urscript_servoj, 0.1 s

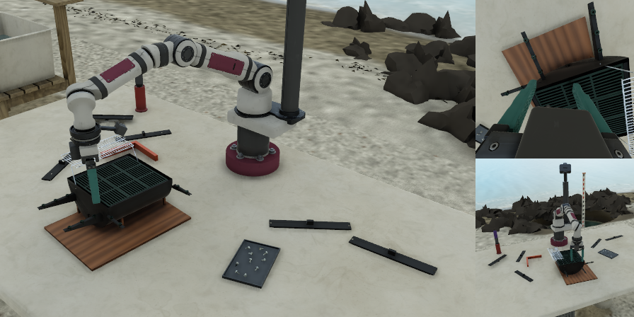R joints 8 58 49 -25 87 -2, 542 -71 127, -1 1 -100, -51 -86 0, 64. Camera 1177 902 839, -68 -55 -49, -64 77 1
servoj([0.1329, 1.0149, 0.8490, -0.4411, 1.5244, -0.0405])
rq_move(51)

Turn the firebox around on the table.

servoj([0.1323, 1.0121, 0.8541, -0.4390, 1.5181, -0.0376])
